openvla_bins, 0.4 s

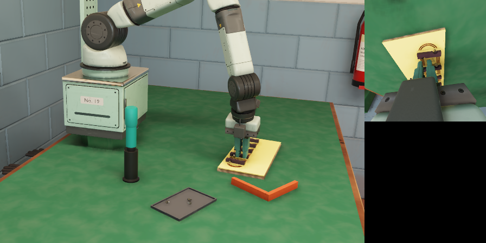R 183 95 1385, 4 87 49, -93 -14 33, 11. Camera 552, 4 -95 -31

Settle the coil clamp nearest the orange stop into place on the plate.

128 131 128 132 129 126 4
